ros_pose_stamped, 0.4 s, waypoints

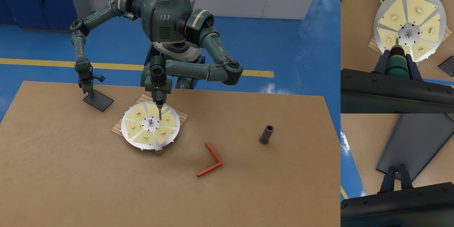R 468 -198 15, 0 0 -100, 74 67 0, 14. L 417 231 207, 0 0 -100, 42 -91 0, 36. Base. Camera 1065 728 1173, -50 -34 -80, -56 83 0
right_pose: {position: {x: 0.4685, y: -0.1975, z: 0.0151}, orientation: {x: 0.404, y: 0.915, z: -0.001, w: 0.003}}
right_gripper: {position: 0.0143}
left_pose: {position: {x: 0.4167, y: 0.2313, z: 0.2073}, orientation: {x: -0.977, y: -0.215, z: 0.000, w: 0.001}}
left_gripper: {position: 0.0358}
base: {forward: 0.0000, left: 0.0000, turn_left: 0.000}

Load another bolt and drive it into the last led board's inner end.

right_pose: {position: {x: 0.4691, y: -0.1973, z: 0.0151}, orientation: {x: 0.404, y: 0.915, z: 0.001, w: 0.004}}
right_gripper: {position: 0.0000}
left_pose: {position: {x: 0.4169, y: 0.2313, z: 0.2087}, orientation: {x: -0.977, y: -0.215, z: 0.000, w: 0.001}}
left_gripper: {position: 0.0224}
base: {forward: 0.0000, left: 0.0001, turn_left: 0.000}
